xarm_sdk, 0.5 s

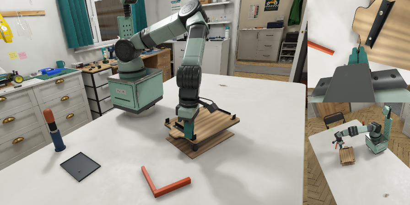R 446 -225 108, 0 0 -100, -14 99 0, 6. Camera 717 -763 517, -57 71 -41, 80 59 -8
arm.set_servo_cartesian([446.1, -224.9, 108.3, -179.8, -0.2, -172.2])
arm.set_gripper_position(54)

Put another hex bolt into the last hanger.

arm.set_servo_cartesian([446.1, -225.1, 105.5, -179.1, -0.3, -172.3])
arm.set_gripper_position(0)
